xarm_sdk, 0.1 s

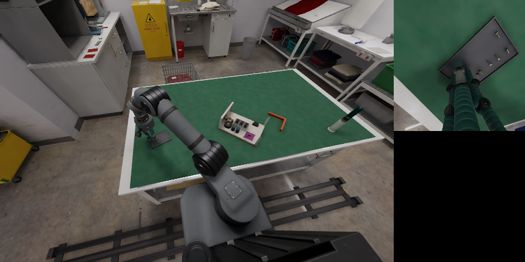R 564 337 25, -1 0 -100, 30 -95 0, 16. Base. Camera 12 153 771, 58 -13 -80, -22 -98 0
arm.set_servo_cartesian([564.3, 337.4, 24.7, -180.0, 0.4, 17.6])
arm.set_gripper_position(106)
base.move(0.0, 0.0, 0.0)

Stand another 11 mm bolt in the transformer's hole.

arm.set_servo_cartesian([564.3, 337.4, 20.7, -179.9, 0.4, 17.0])
